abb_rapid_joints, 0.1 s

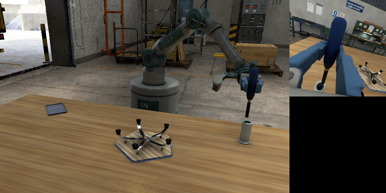R joints -61 46 90 -110 72 -40, 572 530 1004, 100 -3 0, -3 -100 -1, 28. Torso joints 73. Base. Camera 1503 407 1265, -90 -28 -34, -31 95 1
MoveAbsJ [-61.4,46.3,89.8,-109.7,71.8,-40.2], vmax, fine, tool0;
g_MoveTo 27.8;
Set_torso [72.5];
Set_base [0.0,0.0,0.0];

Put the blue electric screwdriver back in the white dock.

MoveAbsJ [-61.6,46.6,89.5,-110.8,71.0,-40.0], vmax, fine, tool0;
g_MoveTo 0.0;
Set_base [-0.1,0.0,0.0];
